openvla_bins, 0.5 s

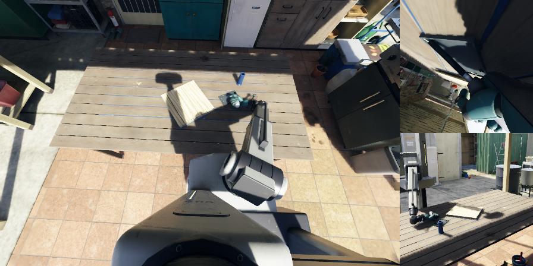R 224 -272 961, -74 -54 -41, -64 34 69, 0, tips 35 65 102, 18 32 74, 5 29 74, -8 26 68, -20 27 69. Base. Camera 884, 0 -36 -93

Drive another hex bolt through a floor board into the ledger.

133 129 128 128 126 123 0 128 128 128 128 128 128 128 128 128 128 128 128 128 128 128 128 128 128
